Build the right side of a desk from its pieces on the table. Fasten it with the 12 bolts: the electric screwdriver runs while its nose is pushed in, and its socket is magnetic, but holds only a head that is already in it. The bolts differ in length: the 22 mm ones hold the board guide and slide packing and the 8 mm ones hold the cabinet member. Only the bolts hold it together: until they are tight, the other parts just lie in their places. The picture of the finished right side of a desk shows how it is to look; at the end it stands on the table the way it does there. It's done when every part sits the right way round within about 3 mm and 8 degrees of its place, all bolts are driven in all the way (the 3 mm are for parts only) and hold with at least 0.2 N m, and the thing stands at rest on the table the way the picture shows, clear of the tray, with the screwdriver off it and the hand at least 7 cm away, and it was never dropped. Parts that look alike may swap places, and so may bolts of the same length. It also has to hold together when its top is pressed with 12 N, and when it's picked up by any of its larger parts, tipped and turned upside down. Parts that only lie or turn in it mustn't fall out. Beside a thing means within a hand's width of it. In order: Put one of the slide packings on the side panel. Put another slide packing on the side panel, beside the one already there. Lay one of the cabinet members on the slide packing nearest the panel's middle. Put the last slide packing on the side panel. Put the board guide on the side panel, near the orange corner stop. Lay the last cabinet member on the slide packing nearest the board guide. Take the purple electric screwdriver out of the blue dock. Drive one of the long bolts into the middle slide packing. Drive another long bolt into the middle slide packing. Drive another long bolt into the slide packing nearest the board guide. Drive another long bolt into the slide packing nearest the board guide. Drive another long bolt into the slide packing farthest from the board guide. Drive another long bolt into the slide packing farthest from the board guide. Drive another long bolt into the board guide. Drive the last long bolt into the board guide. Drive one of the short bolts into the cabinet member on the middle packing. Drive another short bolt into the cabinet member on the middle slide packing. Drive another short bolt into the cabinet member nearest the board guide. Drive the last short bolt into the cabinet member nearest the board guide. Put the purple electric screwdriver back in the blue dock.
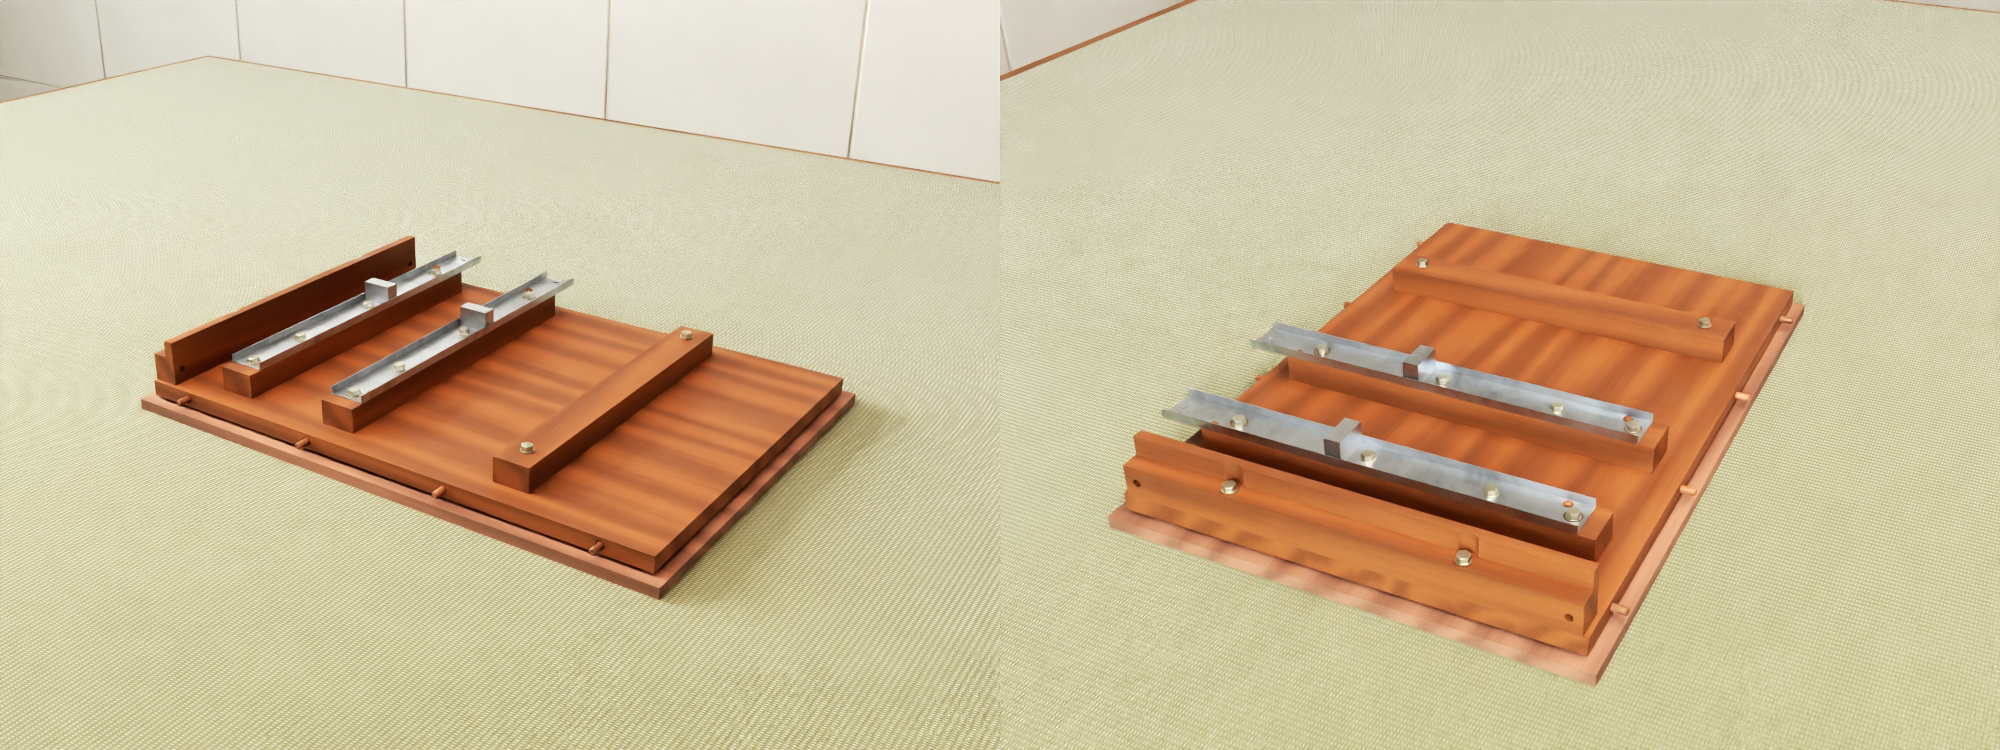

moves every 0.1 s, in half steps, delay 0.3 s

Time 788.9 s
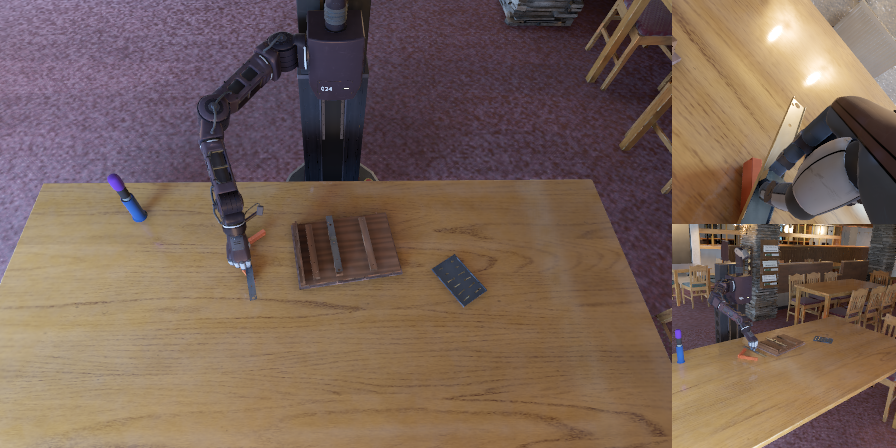C559 R438782385500600501520500402000t513528604i514546606m506537560r491534553l482533549e417715469

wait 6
R510498506
R522498514
R542498523
R561498533500502500500
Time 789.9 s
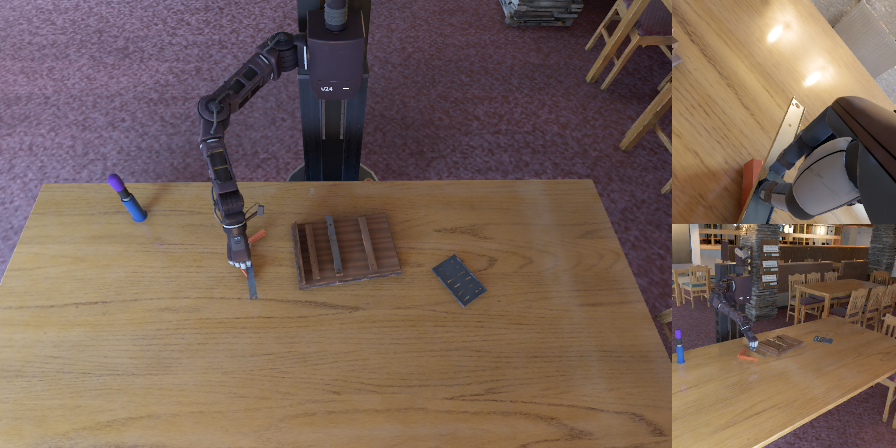C559 R439782385500600501520500402000t513528604i514546606m506537560r491534553l482533549e417715469

R581498543
R593498551500502500500
R599500555500502500500
R599498553e518496488
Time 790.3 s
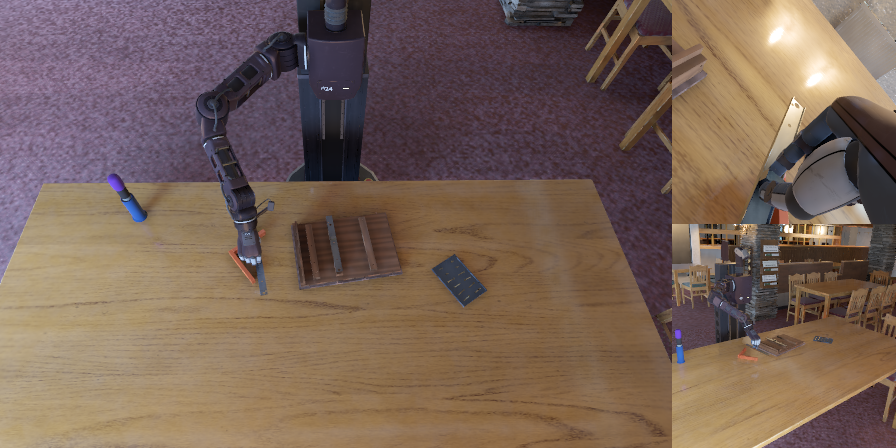C559 R449781390500600500519500402000t513528604i514546606m506537560r491534553l482533549e416712469

R599500553500502500500
R599500553
R587504547502502500500e530506480
R573502537
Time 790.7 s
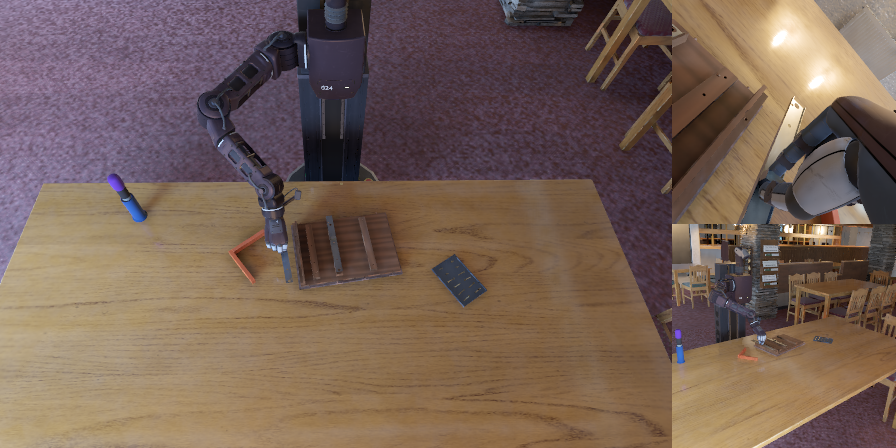C559 R468781400500600500518500402000t513528604i514546606m506537560r491534553l482533549e419711467

R550502527500502500500
R532500518
R514502510
hold
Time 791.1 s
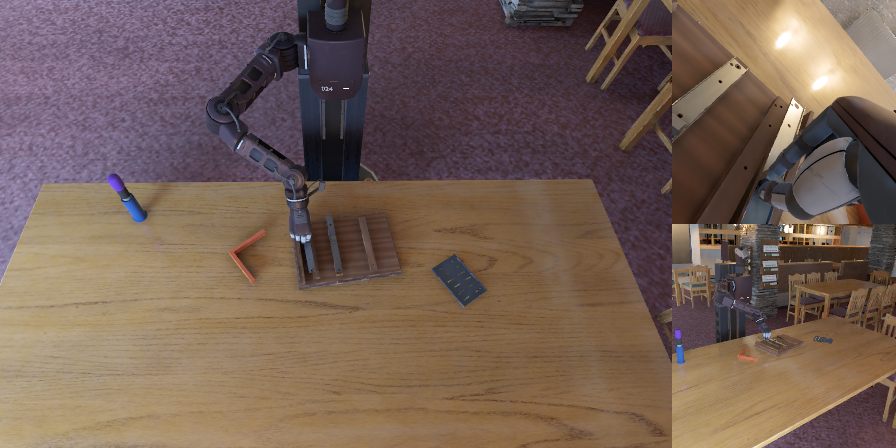C559 R483782408500600500516500401000t513528604i514546606m506537560r491534553l482533549e424713464

hold
hold
hold
hold
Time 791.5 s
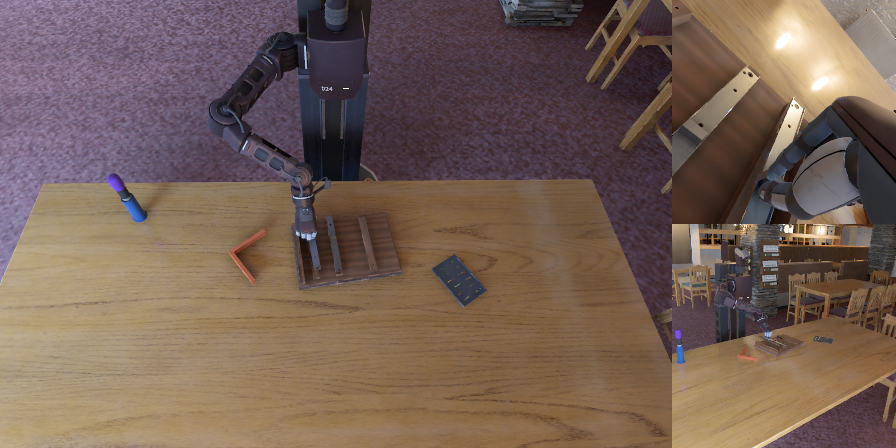C559 R484782409500600500516500401000t513528604i514546606m506537560r491534553l482533549e425714463

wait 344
R502500500
R502504498498502500500
R500508498496504500500
R500510498496504500500
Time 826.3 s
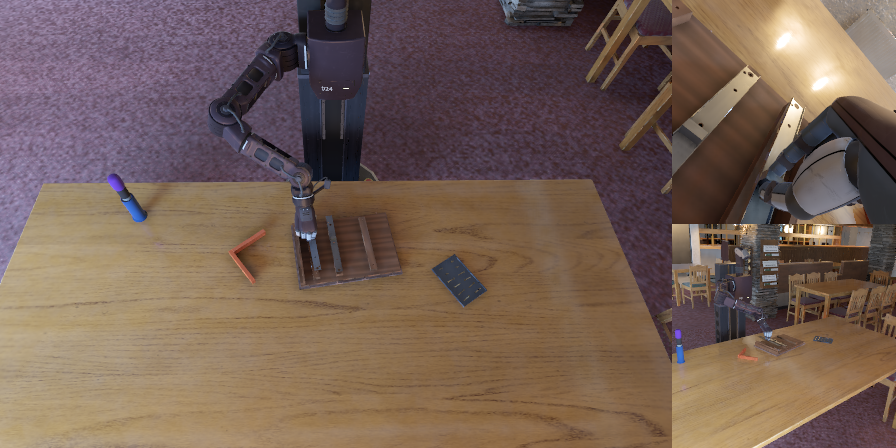C559 R484783409500600500516500401000t513528604i514546606m506537560r491534553l482533549e425714463

R500510498496504500500
R500508498
R500506498498502500500
hold
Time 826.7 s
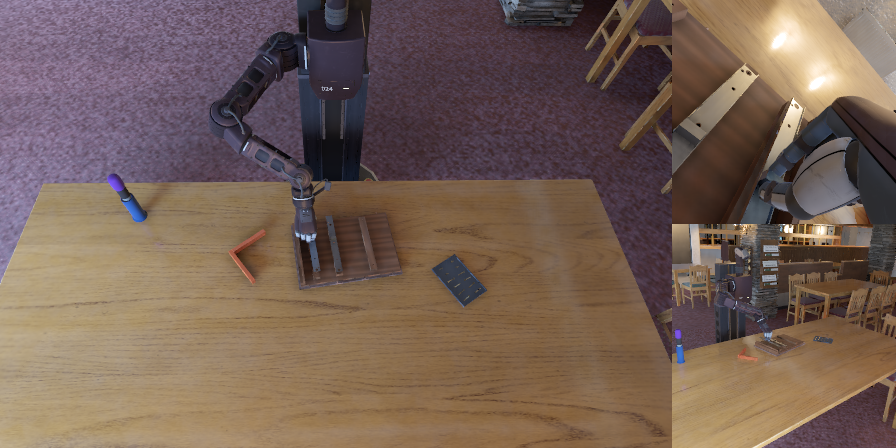C559 R484784408500600498514498401000t513528604i514546606m506537560r491534553l482533549e425715463

hold
hold
hold
hold
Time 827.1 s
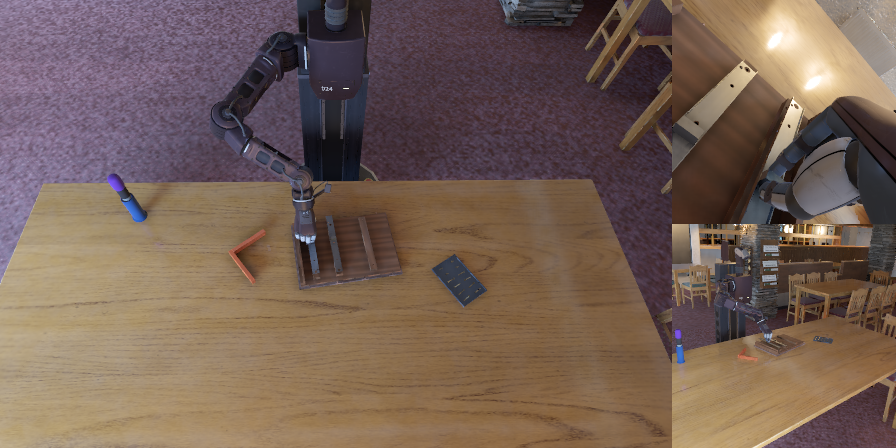C559 R484785407500600497513497401000t513528604i514546606m506537560r491534553l482533549e426716463

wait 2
R502500502
R502502502498500500500
R502506502
R502506502
R502506500
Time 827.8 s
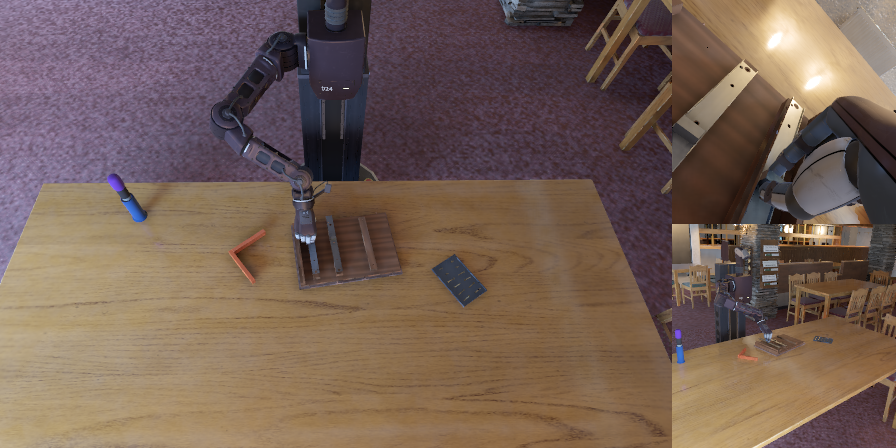C559 R484786407500600497513497401000t513528604i514546606m506537560r491534553l482533549e426717463

R502506500
R502504502
R502504502
R502504502
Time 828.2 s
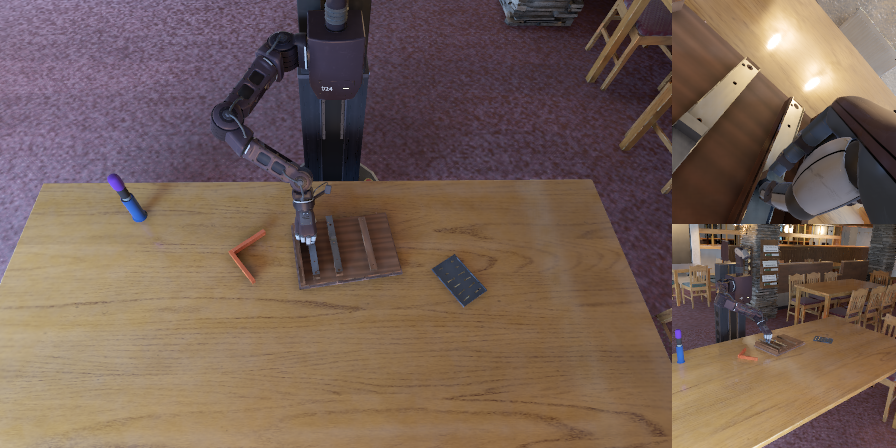C559 R484787407500600497513497401000t513528604i514546606m506537560r491534553l482533549e426718463

R502504502
hold
hold
hold
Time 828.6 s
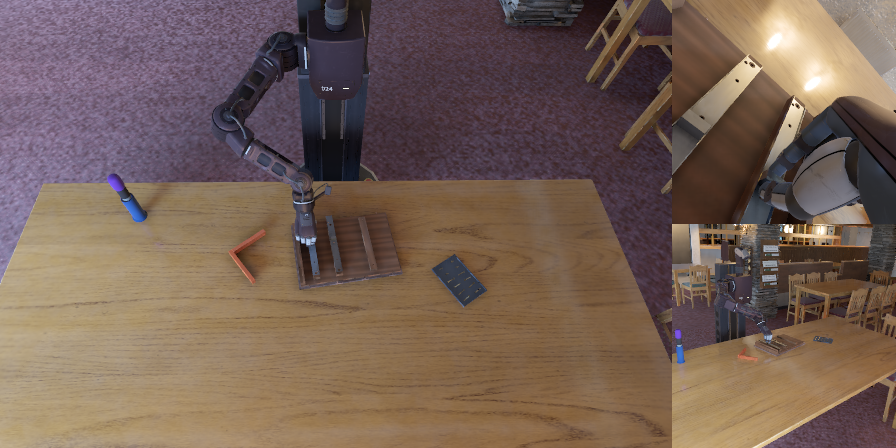C559 R484788407500600497513497401000t513528604i514546606m506537560r491534553l482533549e426718463

hold
hold
R500500502t500503499
hold
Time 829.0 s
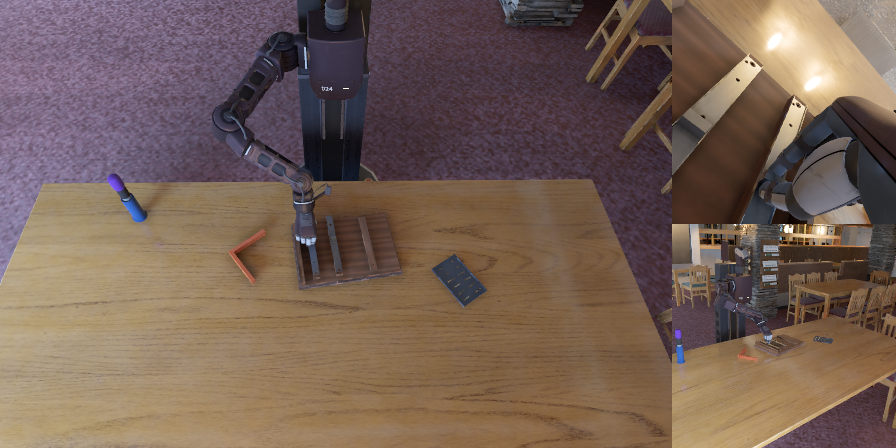C559 R484788407500600497513497401000t513529604i514544605m506537560r491534553l482533549e426718463

hold
hold
hold
hold
hold
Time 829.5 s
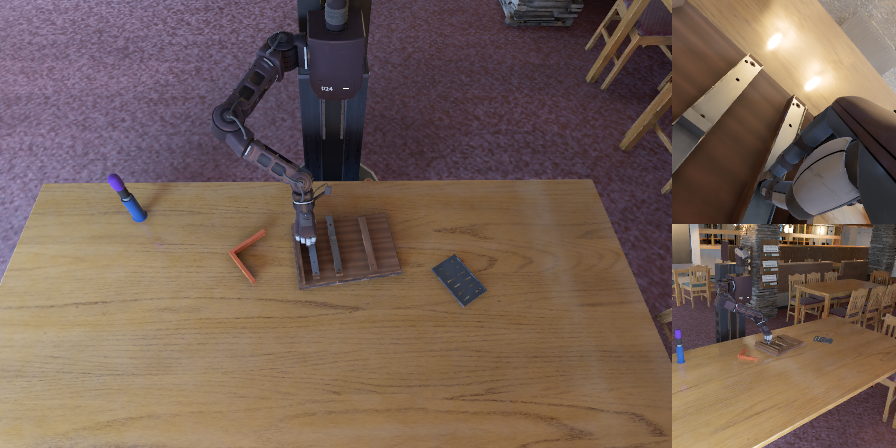C559 R484789407500600497513497401000t513531604i514543605m506537560r491534553l482533549e426719463

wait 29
Ri500499500
R502500504
Rt500499500i500501500
Rt500498500i500502500
Rt500501500i500503500
Ri500502500
Rt500499500i499504500r500500501
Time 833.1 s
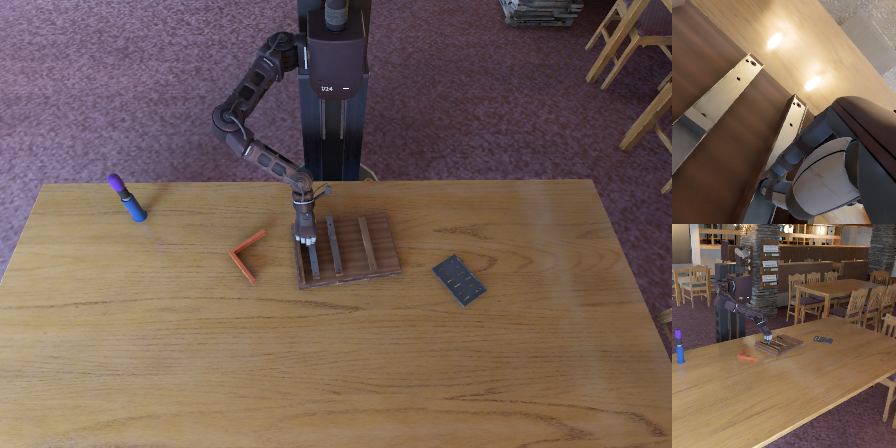C559 R484789408500600497513497401000t513530604i514545605m506537560r491534553l482533549e426719463

R500500502
Rm500500501
R502500502i500502500r500500501l500500501
Rt500497501i500503500
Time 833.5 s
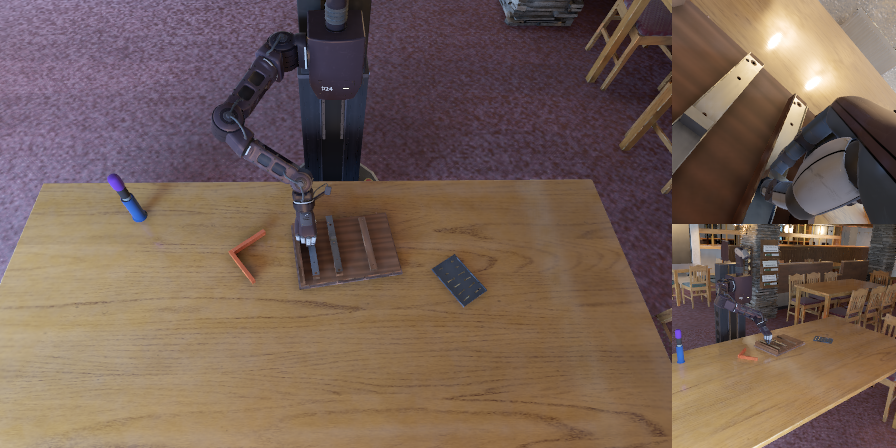C559 R484789408500600497513497401001t513530604i514549605m506537560r491534554l482533549e426719463

hold
Rt500496501
R502498502
R502492502
R502484502t500497500
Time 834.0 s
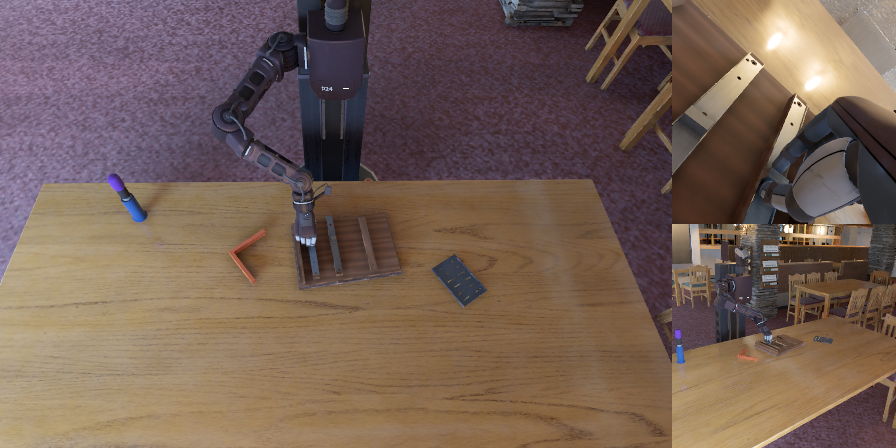C559 R484789408500600497513497401004t513528604i513552605m506537561r491534555l482533550e426719463

R502474502t500499500e494480500
R500468502m500500501
R500464502t500501500i500501500
R502464502
